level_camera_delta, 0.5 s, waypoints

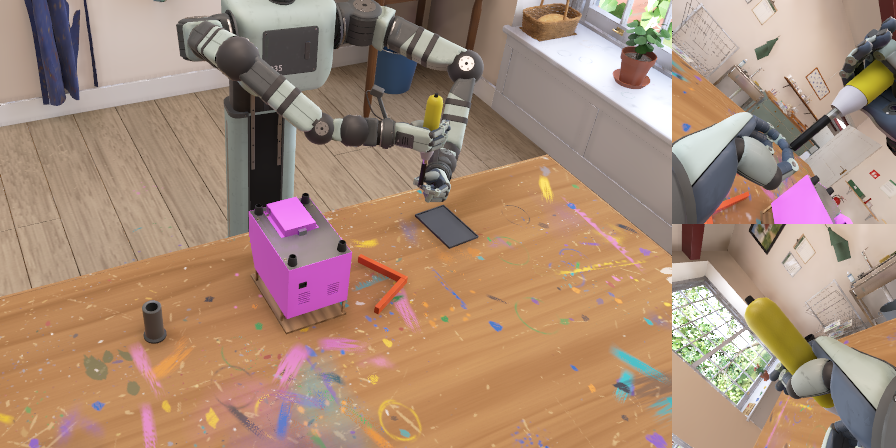R 294 834 1382, 84 -3 54, 54 0 -84, 0, tips 11 48 96, 17 37 102, 4 32 100, -10 37 101. L 252 982 1354, -79 -22 -57, -58 0 81, 0, tips 15 -34 90, 16 -44 91, 5 -38 53, -8 -36 47. Base. Camera 1218, 4 63 78, 100 -7 0

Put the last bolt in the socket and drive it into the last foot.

R500495499500500500501t505515491i498486492m500500500r501498499 L500500500t501496498i501506496m500500500r500500500 B500500500
